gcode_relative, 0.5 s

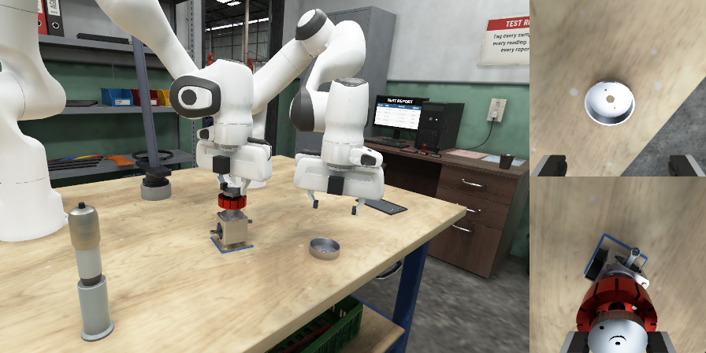R 428 15 150, 1 0 -100, 96 28 1, 43. L 609 179 125, 0 0 -100, 87 50 0, 80. Camera 1004 -402 389, -71 64 -28, 66 75 5

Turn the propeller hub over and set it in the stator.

T1 G91 G1 X0.0 Y0.1 Z-4.8 A0.0 B0.0 C0.5 S33.5
